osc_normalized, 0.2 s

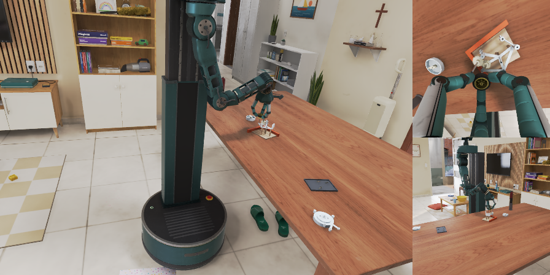R 1 422 110, -14 4 -99, 64 -76 -12, 29, tips 0 -22 151, 20 12 150, -19 11 150. Base. Camera 1209 -385 627, -83 33 -44, 33 94 8

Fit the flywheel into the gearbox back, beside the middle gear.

[-0.006, 0.002, -0.008, -0.017, -0.010, -0.028, 0.81, 0.000, 0.000, 0.000, 0.000, 0.000, 0.000, 0.000, 0.000, 0.000, 0.000, 0.000, 0.000]
